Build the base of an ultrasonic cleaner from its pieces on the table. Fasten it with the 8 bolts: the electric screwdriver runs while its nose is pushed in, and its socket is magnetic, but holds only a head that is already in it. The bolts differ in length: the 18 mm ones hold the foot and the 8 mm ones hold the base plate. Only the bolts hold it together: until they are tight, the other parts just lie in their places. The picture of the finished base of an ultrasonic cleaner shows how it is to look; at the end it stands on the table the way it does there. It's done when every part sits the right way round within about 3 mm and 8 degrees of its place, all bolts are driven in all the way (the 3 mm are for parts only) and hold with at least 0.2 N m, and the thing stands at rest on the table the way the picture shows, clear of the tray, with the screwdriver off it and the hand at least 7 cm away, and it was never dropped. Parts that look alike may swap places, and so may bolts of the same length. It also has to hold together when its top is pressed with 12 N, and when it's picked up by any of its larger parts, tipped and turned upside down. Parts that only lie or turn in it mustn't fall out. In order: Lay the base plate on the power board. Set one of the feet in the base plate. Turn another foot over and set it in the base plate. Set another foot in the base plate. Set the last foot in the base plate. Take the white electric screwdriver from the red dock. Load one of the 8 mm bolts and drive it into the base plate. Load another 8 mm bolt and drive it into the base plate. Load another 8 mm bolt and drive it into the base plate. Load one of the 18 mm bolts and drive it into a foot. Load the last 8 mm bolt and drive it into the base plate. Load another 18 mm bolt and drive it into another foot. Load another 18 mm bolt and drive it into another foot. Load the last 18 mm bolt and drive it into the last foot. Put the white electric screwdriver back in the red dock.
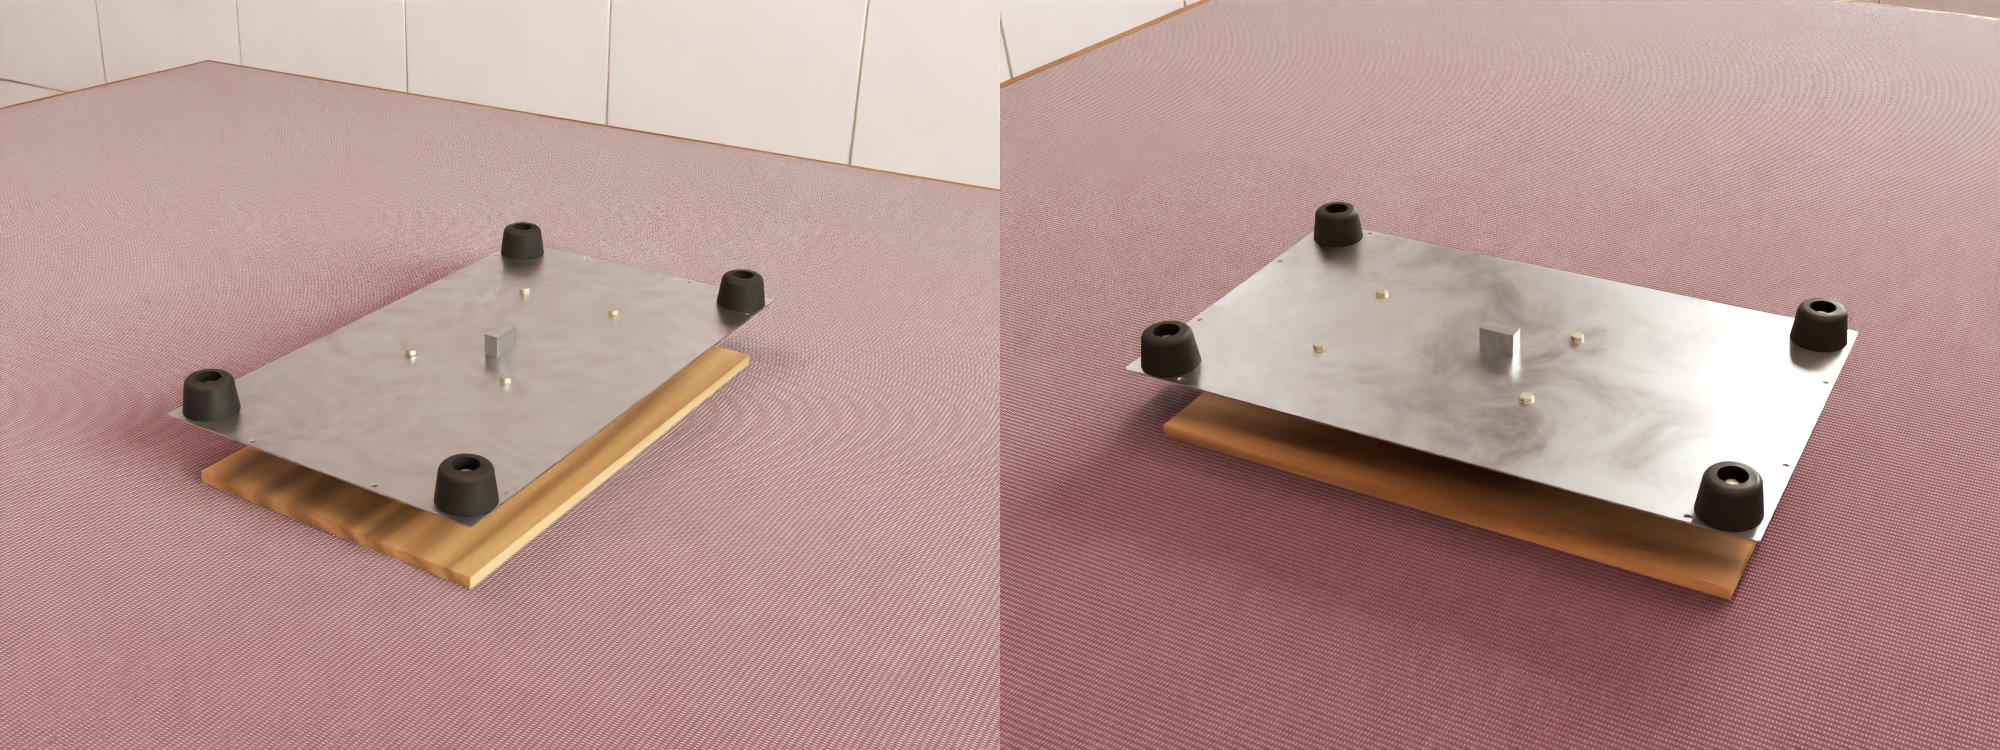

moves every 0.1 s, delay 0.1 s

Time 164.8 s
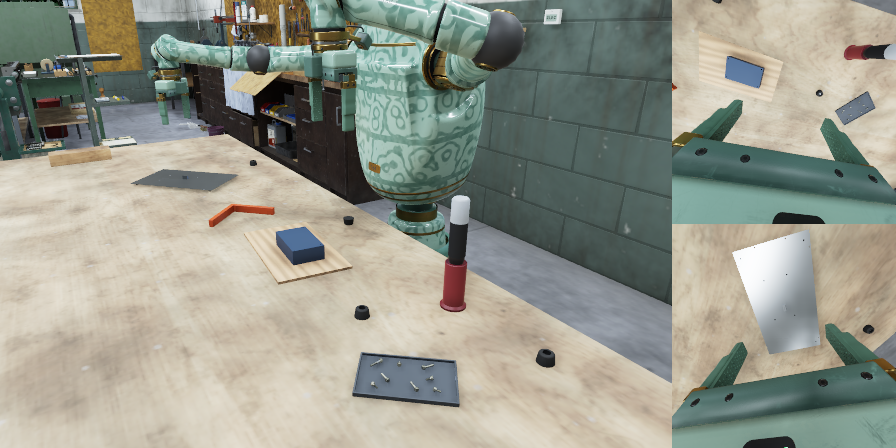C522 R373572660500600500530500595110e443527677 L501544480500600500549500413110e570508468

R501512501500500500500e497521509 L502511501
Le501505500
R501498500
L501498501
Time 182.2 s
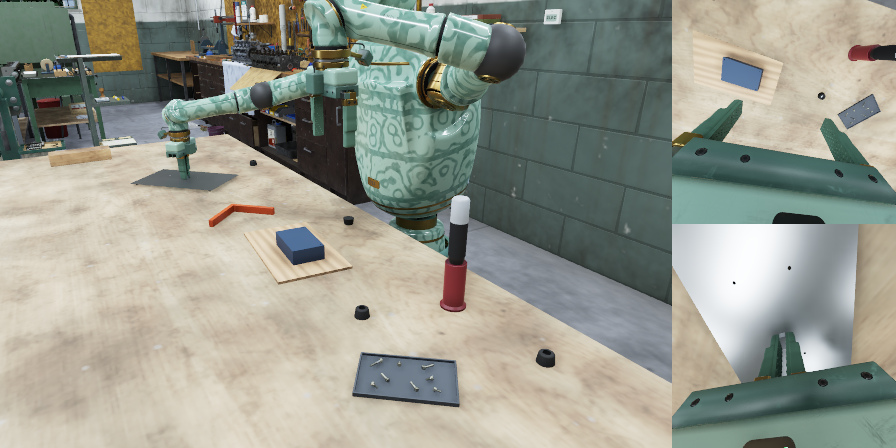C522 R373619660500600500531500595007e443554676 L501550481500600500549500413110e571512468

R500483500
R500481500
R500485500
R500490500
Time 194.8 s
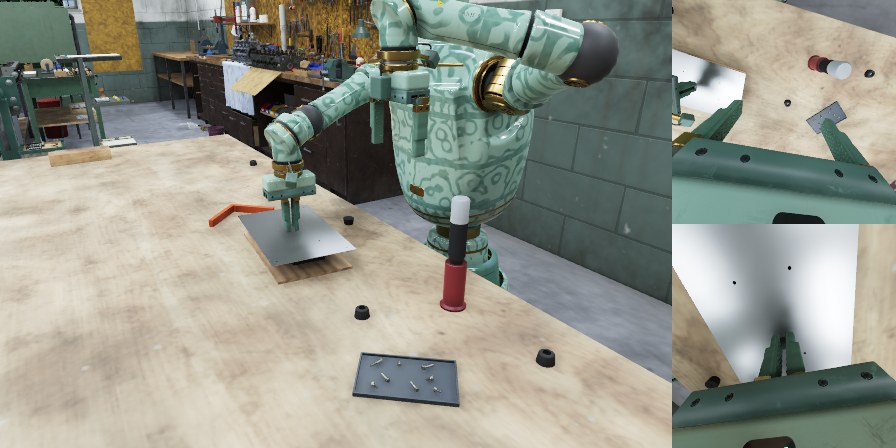C522 R476609514500600500408500461007e483560586 L529550461500600500549500413110e598512448

hold
R501498501
hold
hold
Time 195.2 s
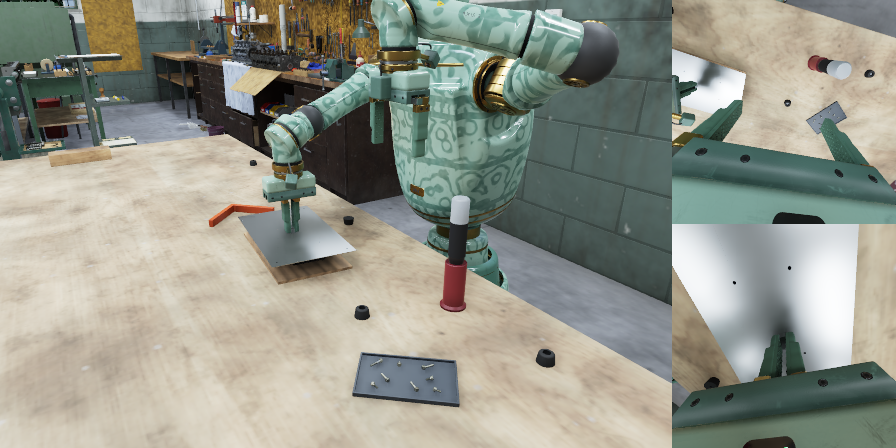C522 R476609514500600500408500461007e484560586 L529550461500600500549500413110e598512448

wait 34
R500498500500499500500
R501499500
hold
R502500501
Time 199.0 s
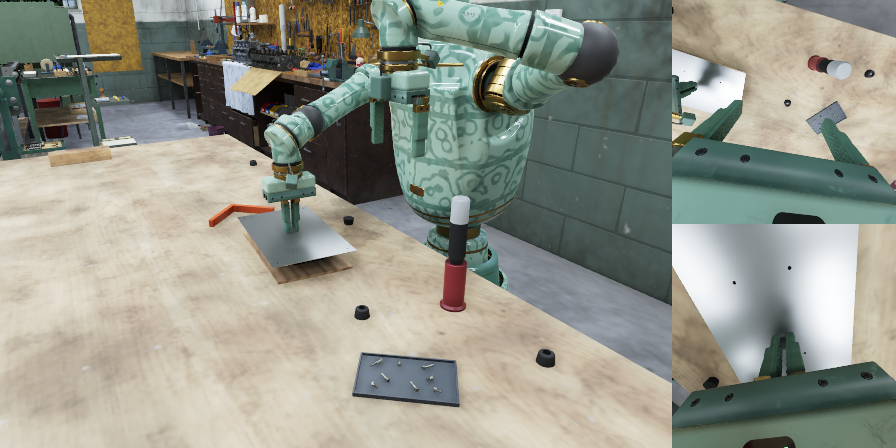C522 R476609514500600500408500461007e484560586 L529550461500600500549500413110e598512448

R502501502500499500500
R502502502
R501501501
R501500500
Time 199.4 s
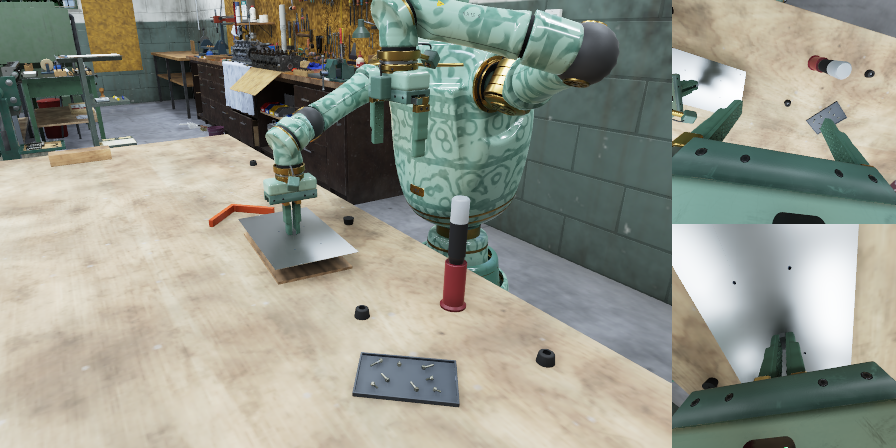C522 R477611514500600500408500460007e484561586 L529550461500600500549500413110e598512448

hold
R501499500
R500499500
hold
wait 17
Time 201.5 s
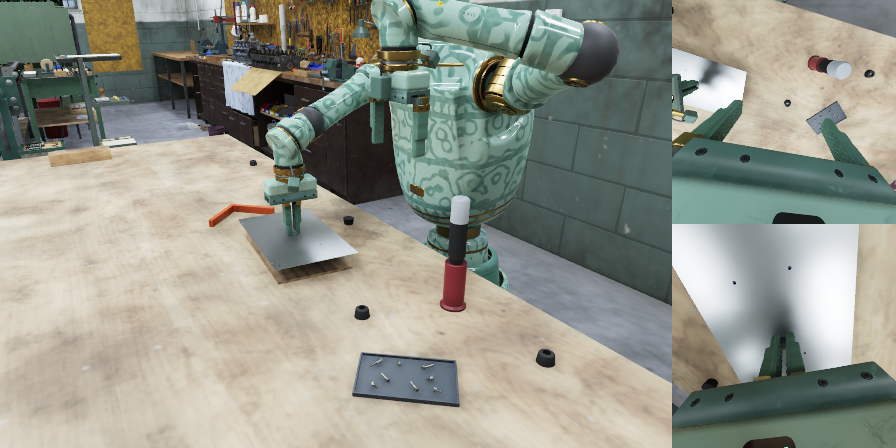C522 R477611514500600500408500460007e484561586 L529550461500600500549500413110e598512448

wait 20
R500498501
hold
hold
R500499501
hold
hold
R500500500500501500500
hold
hold
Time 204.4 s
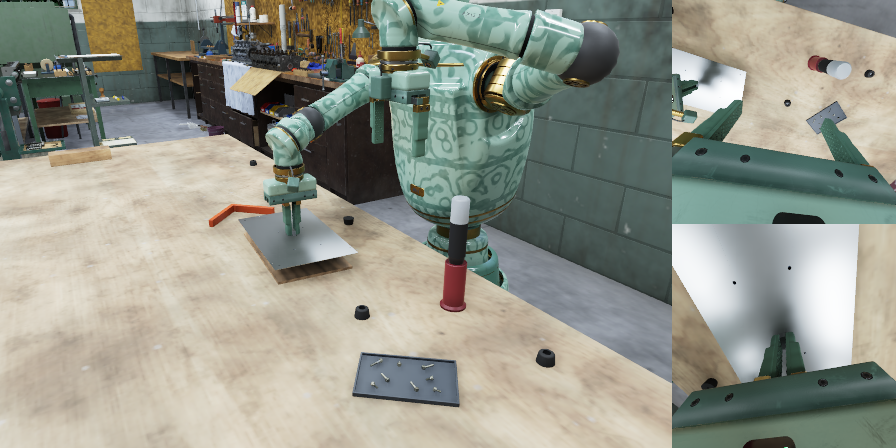C522 R477611514500600500408500460007e484561586 L529550461500600500549500413110e598512448

hold
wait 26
R501500501499500500500
hold
hold
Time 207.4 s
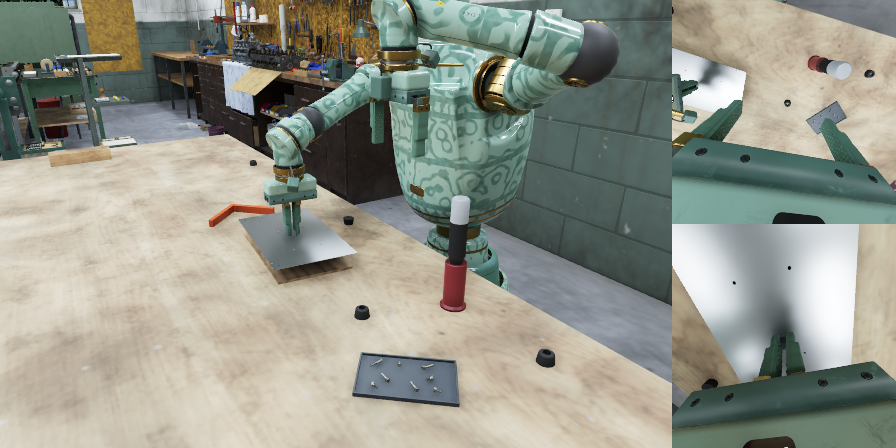C522 R477611514500600500408500460007e484561586 L529550461500600500549500413110e598512448

hold
hold
hold
hold
hold
hold
R500500500
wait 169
R500501500500500500517
hold
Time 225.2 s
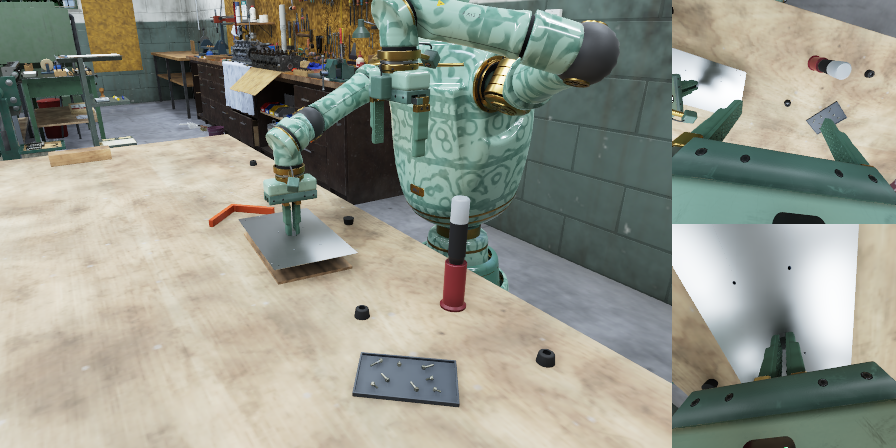C522 R477611514500600500408500460008e484561586 L529550461500600500549500413110e598512448

hold
hold
R501499501
hold
hold
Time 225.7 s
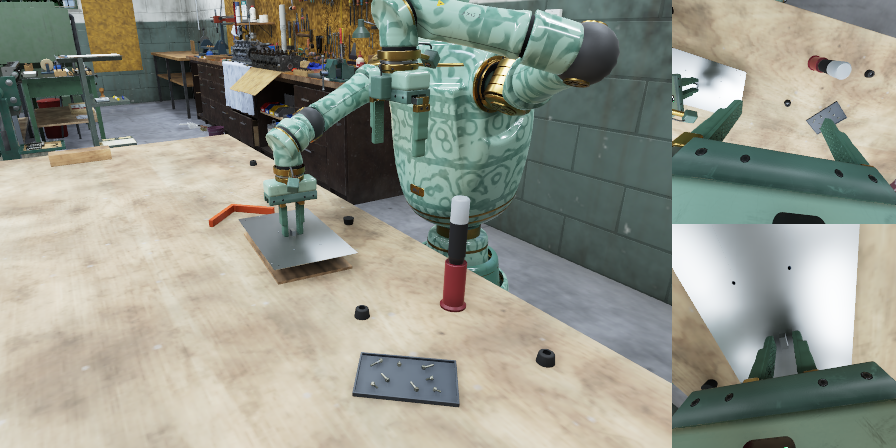C522 R477611514500600500408500460024e484562586 L529550461500600500549500413110e598512448

R500499500
R500497500
R500492500
R500486501
R499482506500501500500
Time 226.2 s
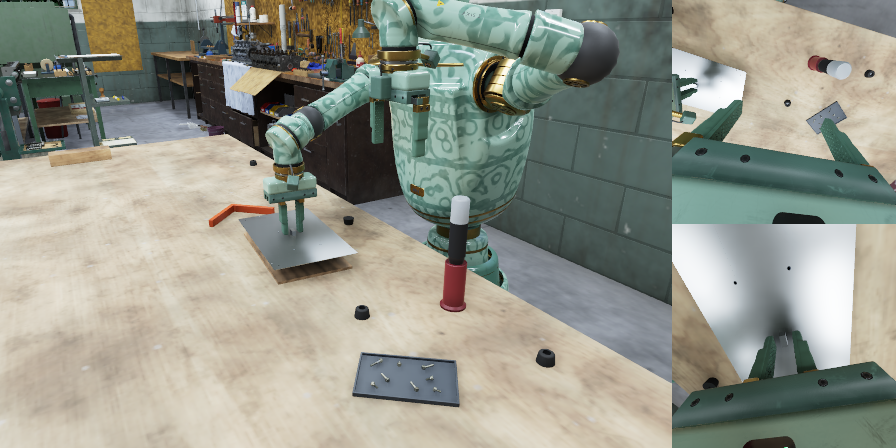C522 R477609514500600500408500461024e484561586 L529550461500600500549500413110e598512448

R497481512500502500518
R493484522500505500500e485498520
R490488532500507500500
R488493542500509500500
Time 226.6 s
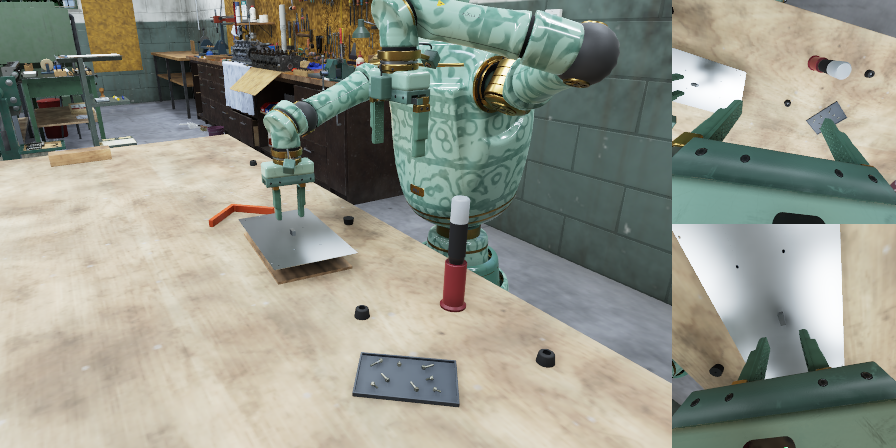C522 R475602521500600499406499465042e479558591 L529550461500600500549500413110e598512448

R486497549500510500500
R486499552501511499500
R486501553501512499500e486501551
R487501553501512499500
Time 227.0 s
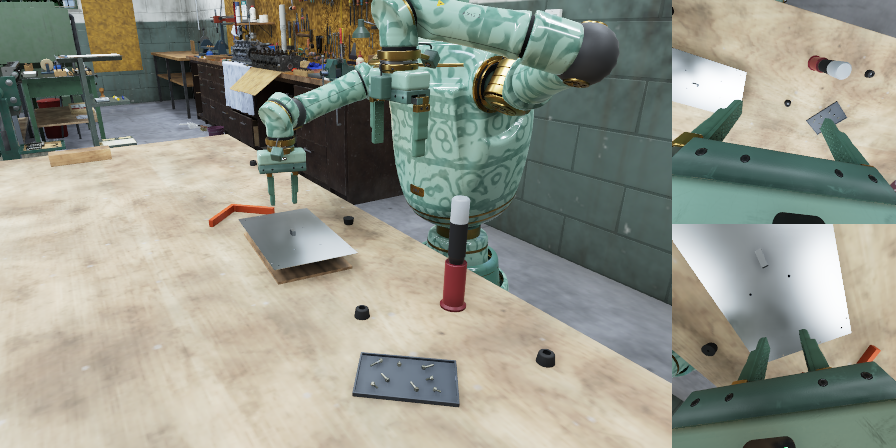C522 R469601541499600499402499479042e471558610 L529550461500600500549500413110e598512448

R487501554501511499500
R486500553501511499500
R486501552501511500500e500498550
R486501552500512500500
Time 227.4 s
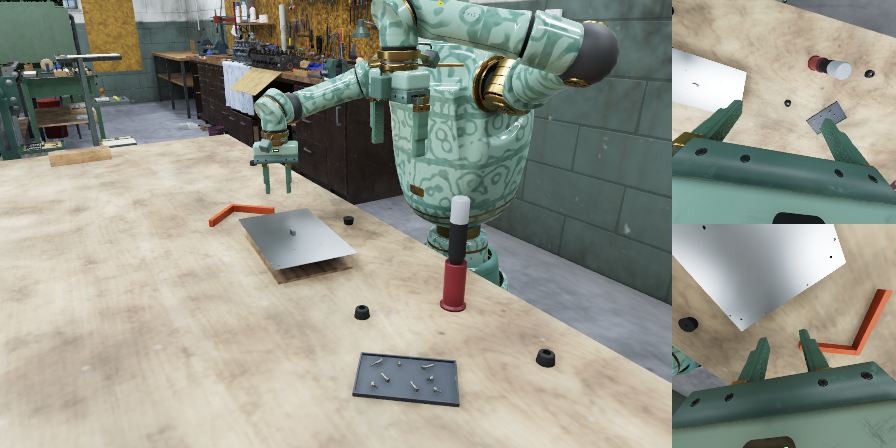C522 R464601563499600499400499496042e467558632 L529550461500600500549500413110e598512448

R486501552500512499500
R485500552501511499500
R485501552501511500500
R485501552501511500500
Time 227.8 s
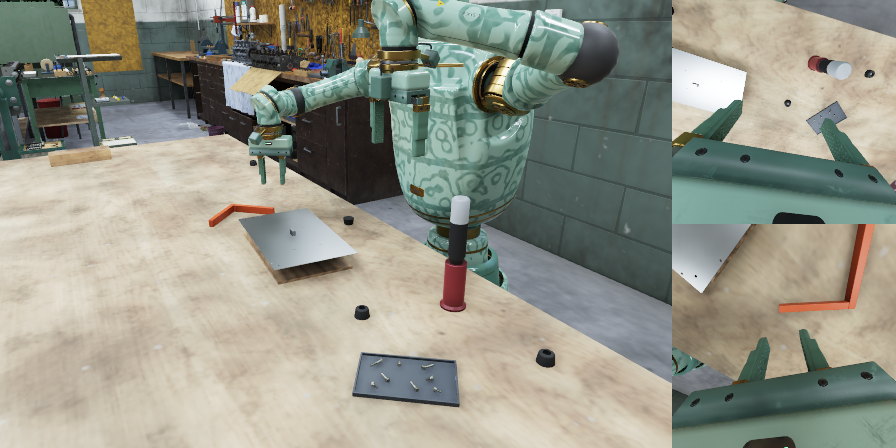C522 R458601584499600499401500512042e470556653 L529550461500600500549500413110e598512448

R486501553501512500500e519493544
R485500552500512500500
R485501551500511500500
R485501552501511500500
